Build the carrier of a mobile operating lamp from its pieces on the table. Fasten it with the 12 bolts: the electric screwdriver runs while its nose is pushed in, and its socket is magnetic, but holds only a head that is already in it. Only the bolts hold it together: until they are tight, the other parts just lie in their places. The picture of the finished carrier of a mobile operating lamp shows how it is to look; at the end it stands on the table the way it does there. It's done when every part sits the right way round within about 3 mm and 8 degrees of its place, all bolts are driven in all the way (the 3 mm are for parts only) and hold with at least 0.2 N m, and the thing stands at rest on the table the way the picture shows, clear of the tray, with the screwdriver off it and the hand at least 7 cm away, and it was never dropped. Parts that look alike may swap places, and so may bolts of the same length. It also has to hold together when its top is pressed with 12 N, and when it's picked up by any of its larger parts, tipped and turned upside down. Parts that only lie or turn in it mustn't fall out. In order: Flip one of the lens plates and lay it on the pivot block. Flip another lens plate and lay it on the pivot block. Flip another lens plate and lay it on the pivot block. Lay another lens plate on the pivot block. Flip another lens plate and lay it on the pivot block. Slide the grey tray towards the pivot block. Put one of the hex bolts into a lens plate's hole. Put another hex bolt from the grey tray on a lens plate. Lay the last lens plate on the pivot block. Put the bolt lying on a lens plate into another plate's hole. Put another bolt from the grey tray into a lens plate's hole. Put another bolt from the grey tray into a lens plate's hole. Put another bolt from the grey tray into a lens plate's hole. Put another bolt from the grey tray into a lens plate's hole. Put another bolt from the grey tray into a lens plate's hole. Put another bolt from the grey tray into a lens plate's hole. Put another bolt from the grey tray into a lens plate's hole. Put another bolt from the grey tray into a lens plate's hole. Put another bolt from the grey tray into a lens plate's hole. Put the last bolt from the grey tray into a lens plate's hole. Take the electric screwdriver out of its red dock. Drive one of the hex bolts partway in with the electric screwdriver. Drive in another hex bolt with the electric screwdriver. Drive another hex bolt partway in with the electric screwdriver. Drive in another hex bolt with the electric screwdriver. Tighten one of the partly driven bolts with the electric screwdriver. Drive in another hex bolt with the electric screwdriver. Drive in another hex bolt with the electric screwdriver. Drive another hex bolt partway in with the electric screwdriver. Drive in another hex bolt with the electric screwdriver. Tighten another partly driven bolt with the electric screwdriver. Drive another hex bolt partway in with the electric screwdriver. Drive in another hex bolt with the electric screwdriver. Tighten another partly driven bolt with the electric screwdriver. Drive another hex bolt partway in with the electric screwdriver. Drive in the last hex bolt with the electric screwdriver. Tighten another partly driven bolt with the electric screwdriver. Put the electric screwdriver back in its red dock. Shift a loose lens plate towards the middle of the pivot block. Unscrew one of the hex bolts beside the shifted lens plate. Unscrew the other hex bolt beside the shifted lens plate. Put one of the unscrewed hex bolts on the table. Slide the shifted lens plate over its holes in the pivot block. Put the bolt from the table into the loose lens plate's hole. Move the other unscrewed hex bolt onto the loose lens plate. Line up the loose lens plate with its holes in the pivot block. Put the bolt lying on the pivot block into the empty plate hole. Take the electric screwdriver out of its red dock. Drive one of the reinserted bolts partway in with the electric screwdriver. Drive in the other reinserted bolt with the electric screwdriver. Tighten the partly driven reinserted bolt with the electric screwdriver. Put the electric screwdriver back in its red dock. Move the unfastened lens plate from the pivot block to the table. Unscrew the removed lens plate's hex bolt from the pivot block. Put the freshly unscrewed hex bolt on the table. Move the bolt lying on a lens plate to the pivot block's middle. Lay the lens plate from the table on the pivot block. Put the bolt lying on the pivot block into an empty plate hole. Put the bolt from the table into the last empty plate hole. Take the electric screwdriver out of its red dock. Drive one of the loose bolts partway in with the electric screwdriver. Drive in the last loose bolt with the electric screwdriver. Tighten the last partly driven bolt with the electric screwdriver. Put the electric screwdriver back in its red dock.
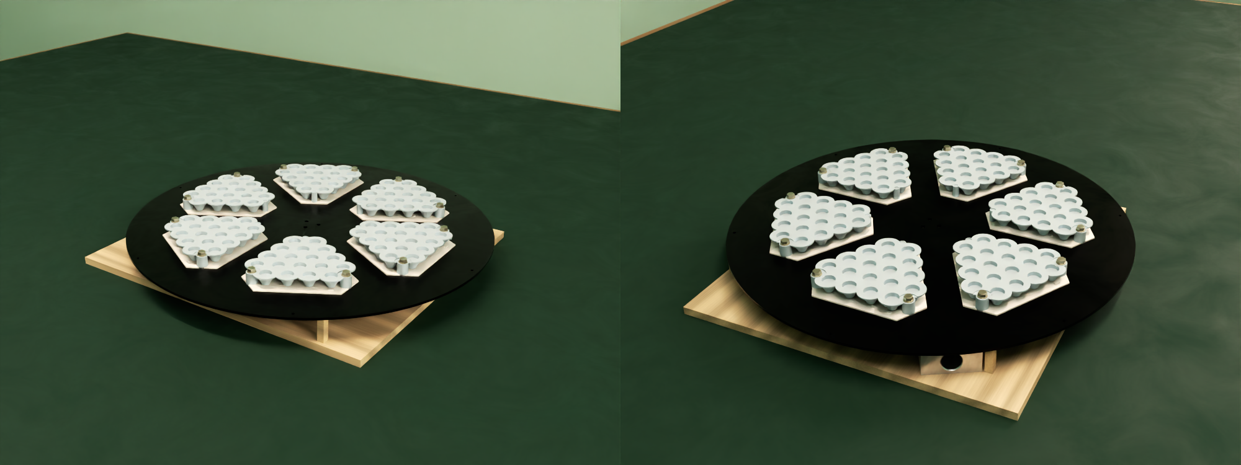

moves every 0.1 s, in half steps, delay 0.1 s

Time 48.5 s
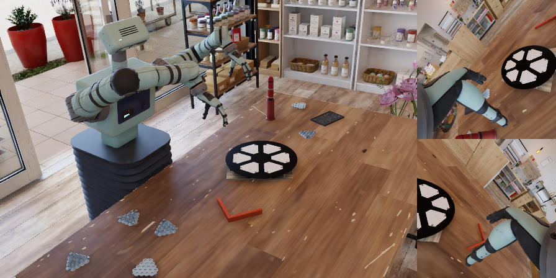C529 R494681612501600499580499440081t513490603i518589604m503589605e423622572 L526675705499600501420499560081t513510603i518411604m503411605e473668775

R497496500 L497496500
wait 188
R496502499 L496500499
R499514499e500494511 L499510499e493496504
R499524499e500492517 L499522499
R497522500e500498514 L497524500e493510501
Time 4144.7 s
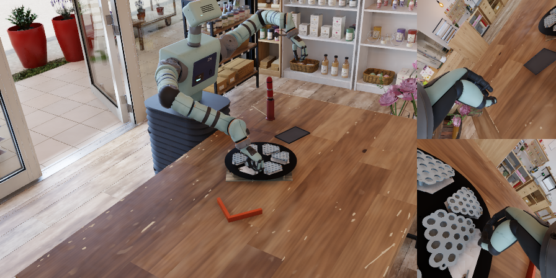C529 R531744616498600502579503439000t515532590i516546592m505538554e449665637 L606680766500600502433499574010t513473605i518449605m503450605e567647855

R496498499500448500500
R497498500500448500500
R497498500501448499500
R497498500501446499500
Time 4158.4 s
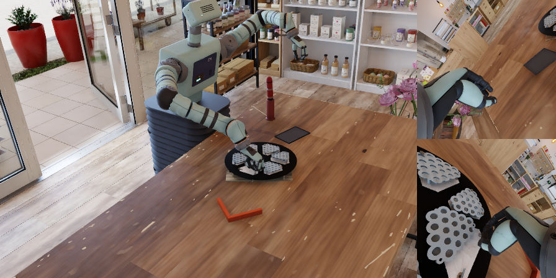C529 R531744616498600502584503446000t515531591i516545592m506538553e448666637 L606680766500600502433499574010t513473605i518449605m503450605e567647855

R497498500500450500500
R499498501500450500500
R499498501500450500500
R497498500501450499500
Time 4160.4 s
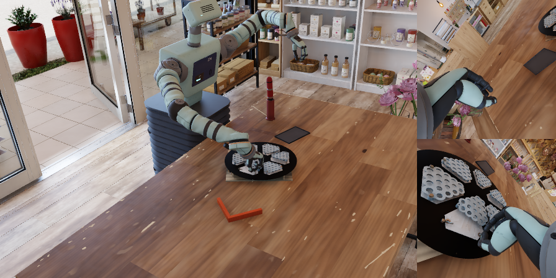C529 R530744615498600499582502557000t514531590i516545591m506538553e457682640 L606680766500600502433499574010t513473605i518449605m503450605e567647855

Rt500499500i500501500
hold
Rt500497500i500502500
Rt500497500i500503500
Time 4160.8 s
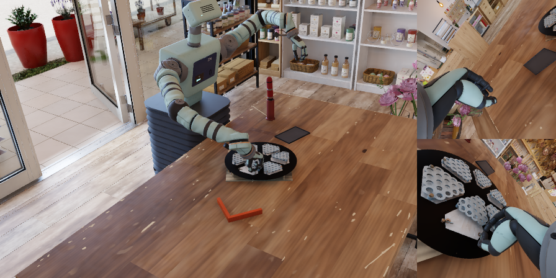C529 R530744615498600499582502557000t514530590i516546591m506538553e457682640 L606680766500600502433499574010t513473605i518449605m503450605e567647855

Rt500495500i499506500m500500501
Ri499507500m500499504
Ri499505500m500500505
Rm500500505
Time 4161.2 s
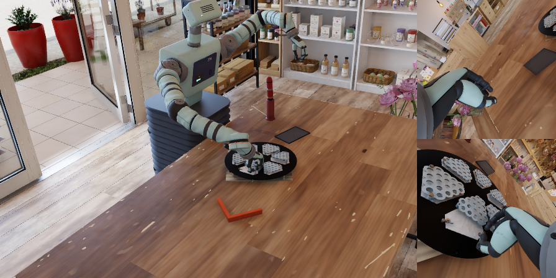C529 R530744615498600499582502557007t514526590i515553591m506537557e457682640 L606680766500600502433499574010t513473605i518449605m503450605e567647855

Rm500500505
hold
Rm500499503
hold
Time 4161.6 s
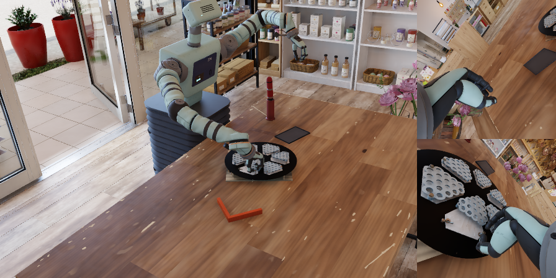C529 R530744615498600499582502557007t514525590i515554591m506536562e457682640 L606680766500600502433499574010t513473605i518449605m503450605e567647855

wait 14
R499496501500514500500
R499496501500532500500
R497496500500552500500
R497496500500568500500
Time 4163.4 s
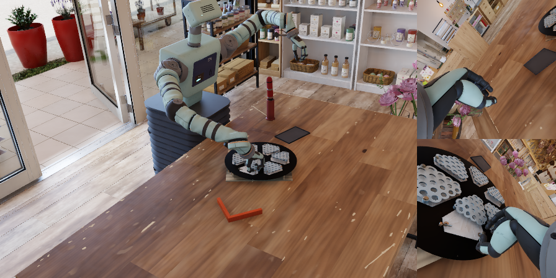C529 R530744615497600499591503542007t514525590i515554591m506536562e451680638 L606680766500600502433499574010t513473605i518449605m503450605e567647855

R497496500499576499500
R497496500499576499500e483446494
R497496503501576499500
R497496503501576499500
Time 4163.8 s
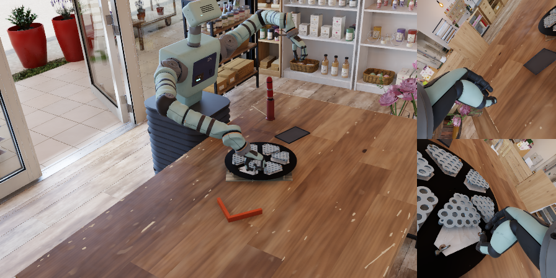C529 R530744615497600500599503486007t514525590i515554591m506536562e446669637 L605680766500600502433499574010t513473605i518449605m503450605e567647855

R496496501500576500500
R497496500500578500500
R499496499499578499500
R497496500497578500500
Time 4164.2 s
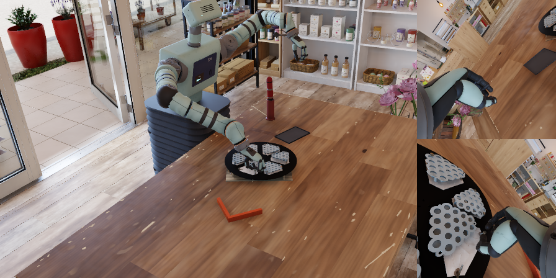C529 R531744616499600503574503433007t514525590i515554591m506536562e449665637 L606680766500600502433499574010t513473605i518449605m503450605e567647855

R499496501499578501500
R500496503499576501500
R499496501499564501500
R499496501499546501500
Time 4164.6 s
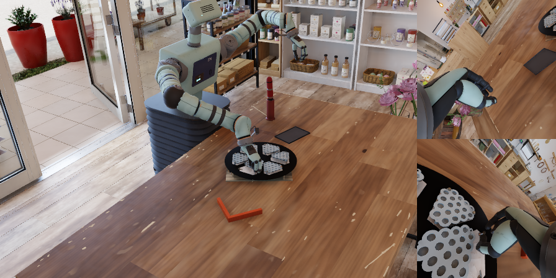C529 R532744616501600503527503404007t514525590i515554591m506536562e458666638 L606680766500600502433499574010t513473605i518449605m503450605e567647855

R497496500499526501500
hold
hold
hold
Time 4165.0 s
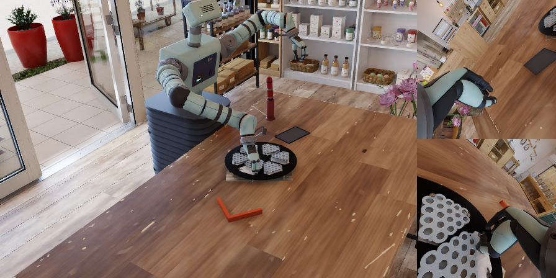C529 R532744615501600502510502401007t514525590i515554591m506536562e460667639 L606680766500600502433499574010t513473605i518449605m503450605e567647855

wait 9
R499496501t500505500i500495500
hold
R500498503t500504500
Rt500502500i500495500
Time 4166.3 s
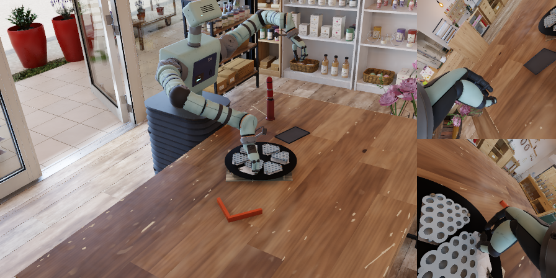C529 R532744615500600502510502401001t514529590i515550592m506536562e460667639 L606680766500600502433499574010t513473605i518449605m503450605e567647855

Rt500502500i500495500
R497496500i500495500
Rt500503500i500499500
Rt500504500i500501500
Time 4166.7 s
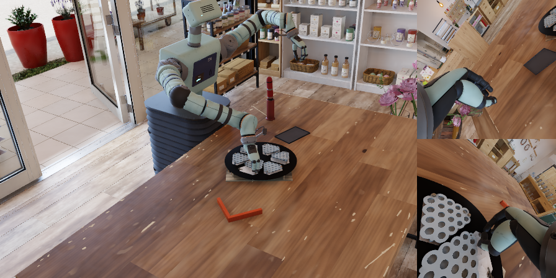C529 R532744615500600502510502401000t514531590i516546592m506536562e460667639 L606680766500600502433499574010t513473605i518449605m503450605e567647855

Rt500504500
Rt501500499i501497498
Rt501502498i501494497m500500498
Rm500500497
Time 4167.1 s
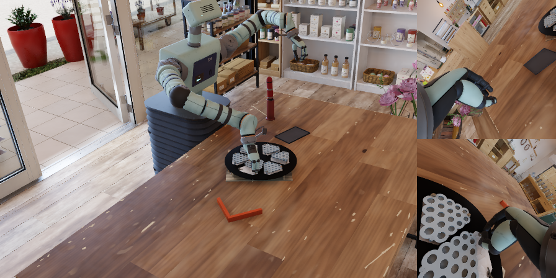C529 R532744615500600502510502401000t515532591i516546592m506536562e460667639 L606680766500600502433499574010t513473605i518449605m503450605e567647855

hold
Rm500500497
Rm500500497
R497498503t500504498
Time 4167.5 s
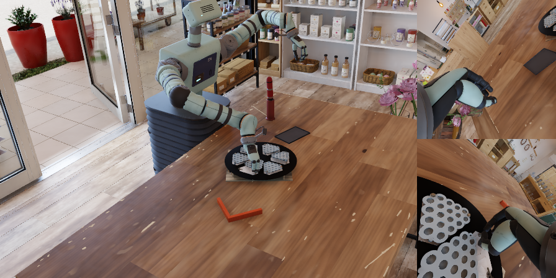C529 R532744615500600502510502401000t515532591i516545592m506536559e460667639 L606680766500600502433499574010t513473605i518449605m503450605e567647855

Rm500500497
R499498501
R499498501500494500500m500500498
R499498501500482500500m500501498
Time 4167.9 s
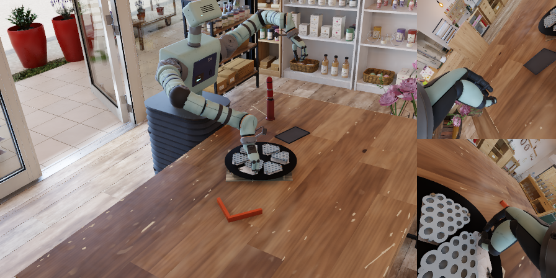C529 R532744615500600502511502401000t514532591i516545592m506536555e460667639 L606680766500600502433499574010t513473605i518449605m503450605e567647855

R500498503500468500500e483496497
R499498504500454500500
R499498504500448500500i501495498
R499500501501446499500
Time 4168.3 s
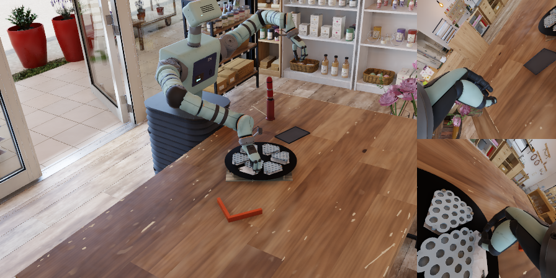C529 R532744616499600502538502408000t514532591i516546592m506537554e454666638 L606680766500600502433499574010t513473605i518449605m503450605e567647855

R499500501501446499500
R497498503500446500500
R496500501500446500500e486494500
R496500501501446499500
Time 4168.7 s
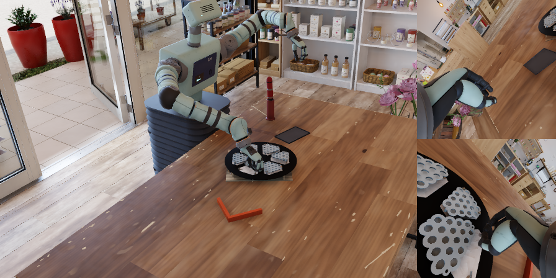C529 R531744616498600502572503431000t514532591i516546592m506537554e449665637 L606680766500600502433499574010t513473605i518449605m503450605e567647855

R496500501501446499500
R496500501500446500500
R496500501500446500500t501503498
R497500500500446500500
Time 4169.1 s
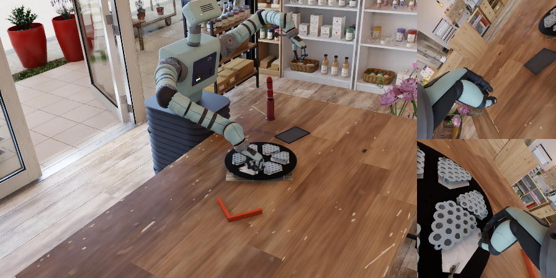C529 R531744616498600501594503466000t514532590i516546592m506537554e447666637 L606680766500600502433499574010t513473605i518449605m503450605e567647855

R497498500500446500500
R497498500501446499500
R497498500501446499500
R499500501501446499500
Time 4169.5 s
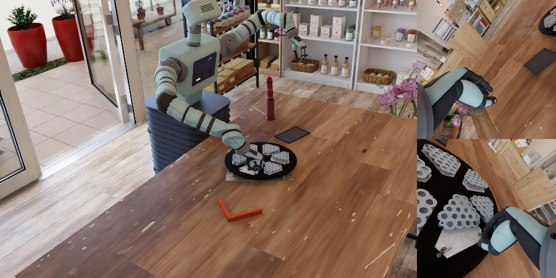C529 R530744615497600500600503506000t515531591i516545592m506537554e447674637 L606680766500600502433499574010t513473605i518449605m503450605e567647855

R497500503501446499500
R496498501500446500500
R496498501500454500500t501504497
R497500503500466500500
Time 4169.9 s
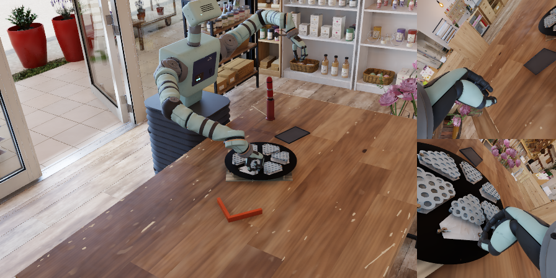C529 R530744615498600499589502545000t515531590i516545592m506537554e454681639 L606680766500600502433499574010t513473605i518449605m503450605e567647855

R497500503500478500500
Ri501496499
hold
hold
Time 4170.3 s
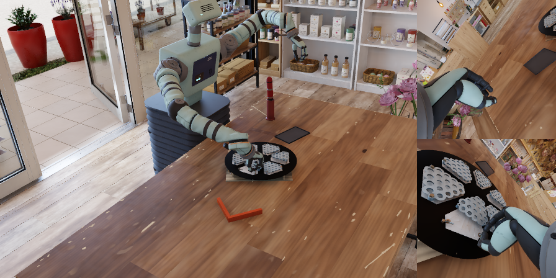C529 R530744615499600499582502557000t515531590i516545592m506537554e457682640 L606680766500600502433499574010t513473605i518449605m503450605e567647855

Ri500496498
hold
hold
R497498500t500504499i500497499
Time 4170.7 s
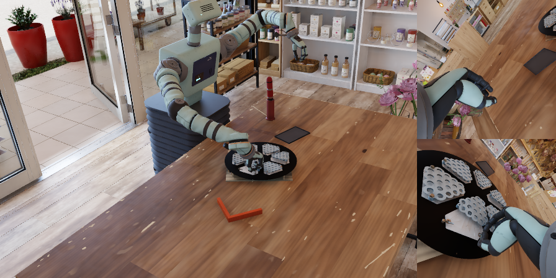C529 R530744615498600499582502557000t515531590i516545592m506537554e457682640 L606680766500600502433499574010t513473605i518449605m503450605e567647855

Rt500502500i500499500
Rt500499500i501500500
Ri500501500
Rt500497500i500502500
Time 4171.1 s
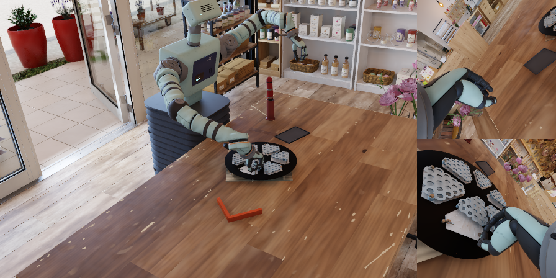C529 R530744615498600499582502557000t515531590i516545592m506537554e457682640 L606680766500600502433499574010t513473605i518449605m503450605e567647855

Rt500497500i500503500
Rt500494500i499507500m500500501
Ri499509500m500499504
Rt500497500i499506499m500499506
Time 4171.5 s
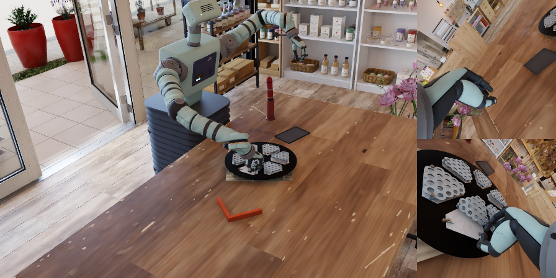C529 R530744615498600499582502557004t515527590i516550592m506537554e457682640 L606680766500600502433499574010t513473605i518449605m503450605e567647855

Ri499502500m500499506
Rm499500505
hold
hold
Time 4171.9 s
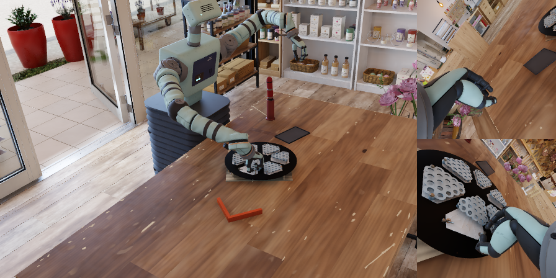C529 R530744615498600499582502557008t515525590i515554592m505536561e457682640 L606680766500600502433499574010t513473605i518449605m503450605e567647855

hold
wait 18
R499496501500504500500t500498501i500502500
R499496501500516500500
R499496501500532500500
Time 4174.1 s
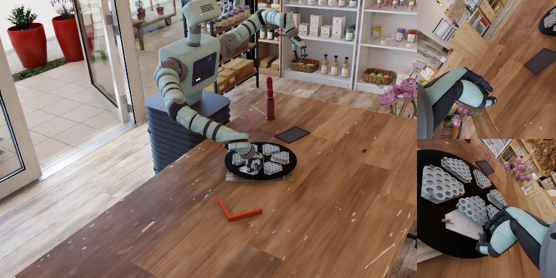C529 R530744615498600499584502554009t515524591i515555592m505536562e456681639 L606680766500600502433499574010t513473605i518449605m503450605e567647855

R499496501500552500500t500499500
R497498500500566500500
R497498500500572500500e469458491
R497496500500572500500
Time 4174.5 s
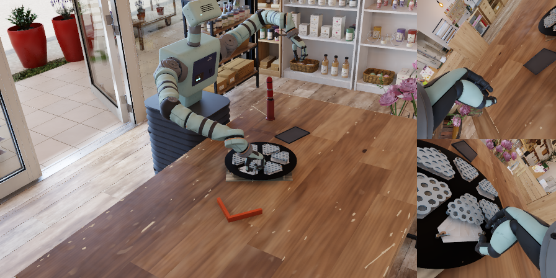C529 R530744615497600500599503515011t515523591i515556592m505536562e447675637 L605680766500600502433499574010t513473605i518449605m503450605e567647855

R496496501500572500500
R497494503500572500500
R497496503500572500500
R496496501499572499500
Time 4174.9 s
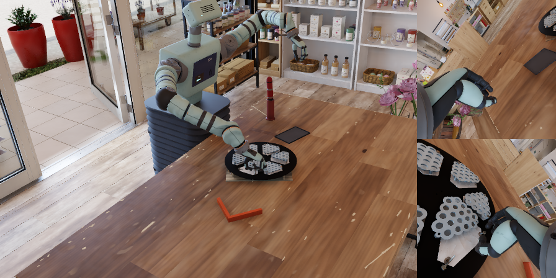C529 R531744616497600502592503461011t515523591i515556592m505536562e448664637 L606680766500600502433499574010t513473605i518449605m503450605e567647855

R499496499499574499500
R501496499499574499500
R500496500497572500500
R499496501499570501500
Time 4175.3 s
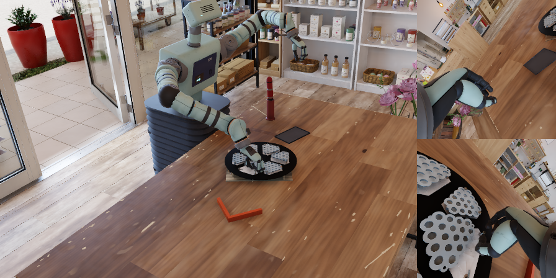C529 R531744616500600503557502418011t515523591i515556592m505536562e452665637 L605680766500600502433499574010t513473605i518449605m503450605e567647855

R499496501499556501500e544500508
R499496501499540501500
R497496500500522500500
hold
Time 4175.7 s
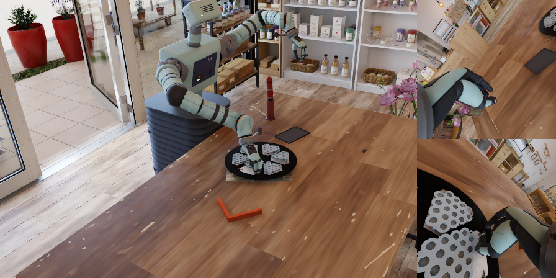C529 R532744615501600502523502403011t515523591i515556592m505536562e458665639 L606680766500600502433499574010t513473605i518449605m503450605e567647855

hold
R499498501
hold
hold
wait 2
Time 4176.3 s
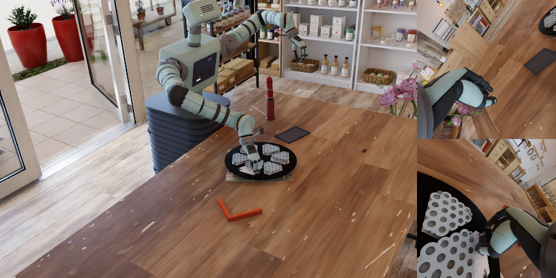C529 R532744615501600502522502403011t515523591i515556592m505536562e459665639 L606680766500600502433499574010t513473605i518449605m503450605e567647855

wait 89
R499496501500502500500t500501499i500498499
R497496500500508500500t500504498i500496498m500500499
R497498500500512500500t500505498i500495498m500500497
R499498501500512500500t500504499
R500498503500510500500m501500497
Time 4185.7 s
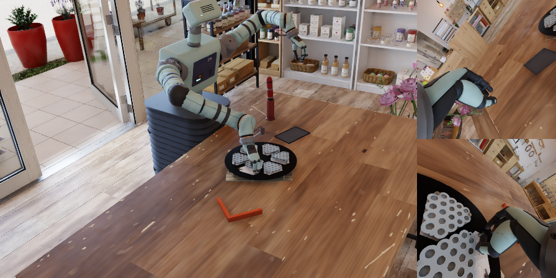C529 R532744615501600502516502401005t515526589i515553590m505536560e460665639 L606680766500600502433499574010t513473605i518449605m503450605e567647855

Ri500499500m501500497
Rt500498501i500502501m500500502
Rm500500504
hold
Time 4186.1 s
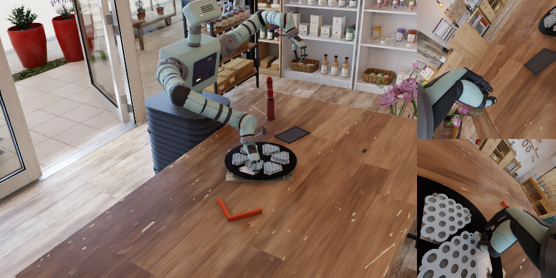C529 R532744615501600502513502401005t515527589i515552591m505536559e461665639 L606680766500600502433499574010t513473605i518449605m503450605e567647855

hold
Rt500499501
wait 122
R496496501
hold
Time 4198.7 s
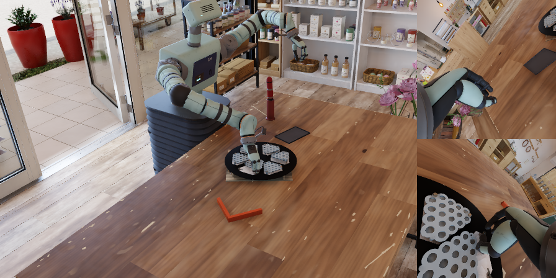C529 R532744615501600502513502401007t514525591i515553591m506536562e461665639 L606680766500600502433499574010t513473605i518449605m503450605e567647855

R497496500
hold
R497498500
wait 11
Rt500505500i500496501
hold
